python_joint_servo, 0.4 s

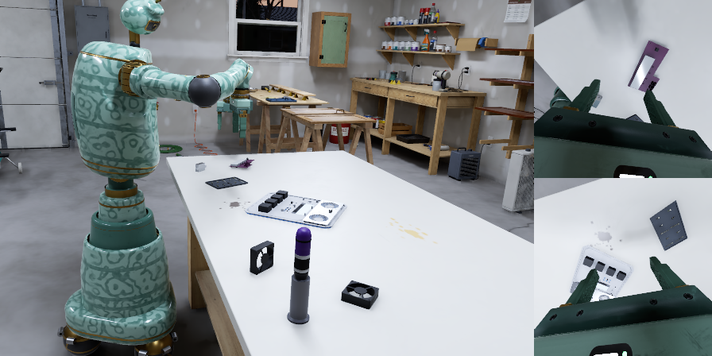R joints 93 62 -77 122 134 -121 102, 413 -271 251, 0 0 -100, 1 100 0, 90. L joints 69 43 -57 97 122 -128 -30, 497 237 171, -6 -8 -99, 85 -53 0, 77. Torso joints 310. Base. Camera -3 -1827 557, 31 91 -28, 95 -31 4
right.servo_j([1.621, 1.077, -1.351, 2.123, 2.336, -2.115, 1.774])
right.gripper.move(0.090)
left.servo_j([1.197, 0.754, -0.997, 1.700, 2.122, -2.235, -0.516])
left.gripper.move(0.077)
torso.move(0.310)
base.move(0.000, 0.000, 0.000)

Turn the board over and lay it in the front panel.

right.servo_j([1.620, 1.078, -1.351, 2.122, 2.335, -2.114, 1.773])
left.servo_j([1.059, 0.564, -0.901, 1.478, 1.742, -2.118, -0.835])
